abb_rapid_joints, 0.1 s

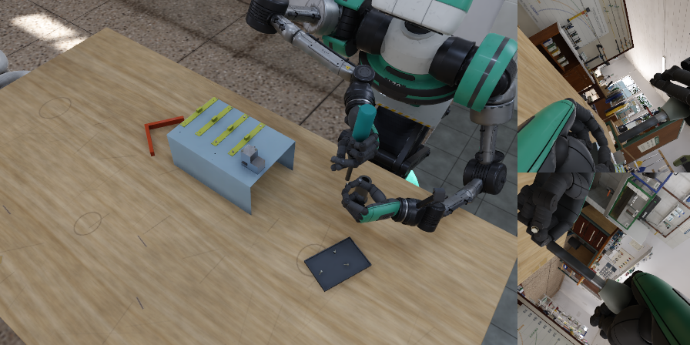R joints 129 27 -101 113 28 -55 0, 605 55 335, 98 -18 -11, 17 98 -14, 0, tips 15 52 120, 23 44 123, 5 36 118, -10 39 72, -22 37 69. L joints 25 23 -9 107 107 -43 31, 543 62 209, -12 -97 22, -99 12 0, 0, tips 18 -38 106, 19 -52 108, 7 -44 68, -10 -41 61, -21 -40 55. Torso joints 159. Base. Camera 1146 260 1013, -50 -38 -78, -60 80 -1
T_ROB_R: MoveAbsJ [129.4,27.1,-101.3,112.9,28.2,-54.9,-0.2], vmax, fine, tool0;
T_ROB_R: g_MoveTo 0.0;
T_ROB_R: Set_thumb [15.2,51.8,119.6];
T_ROB_R: Set_index [22.9,44.1,123.4];
T_ROB_R: Set_middle [4.7,36.4,118.1];
T_ROB_R: Set_ring [-9.5,39.0,71.6];
T_ROB_R: Set_little [-22.0,37.4,69.0];
T_ROB_L: MoveAbsJ [24.6,23.4,-8.9,107.5,106.8,-43.0,30.5], vmax, fine, tool0;
T_ROB_L: g_MoveTo 0.0;
T_ROB_L: Set_thumb [18.0,-38.1,106.3];
T_ROB_L: Set_index [19.1,-51.7,108.2];
T_ROB_L: Set_middle [6.8,-43.8,68.3];
T_ROB_L: Set_ring [-10.2,-41.2,61.1];
T_ROB_L: Set_little [-21.2,-39.6,55.3];
Set_torso [158.8];
Set_base [0.0,0.0,0.0];

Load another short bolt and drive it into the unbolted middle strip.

T_ROB_R: MoveAbsJ [129.6,27.1,-101.1,112.8,28.8,-54.8,-0.4], vmax, fine, tool0;
T_ROB_R: Set_thumb [29.4,75.4,104.1];
T_ROB_R: Set_index [14.1,21.0,108.7];
T_ROB_R: Set_middle [3.9,31.6,114.3];
T_ROB_R: Set_ring [-9.6,40.2,65.6];
T_ROB_R: Set_little [-20.5,39.2,59.7];
T_ROB_L: MoveAbsJ [24.6,23.4,-8.9,107.5,106.8,-42.9,30.5], vmax, fine, tool0;
T_ROB_L: Set_thumb [17.0,-40.1,105.3];
T_ROB_L: Set_index [20.0,-49.1,106.1];
T_ROB_L: Set_middle [6.5,-44.2,67.8];
T_ROB_L: Set_ring [-10.3,-41.2,61.0];
T_ROB_L: Set_little [-20.8,-39.5,55.3];
Set_base [-0.1,0.0,0.0];
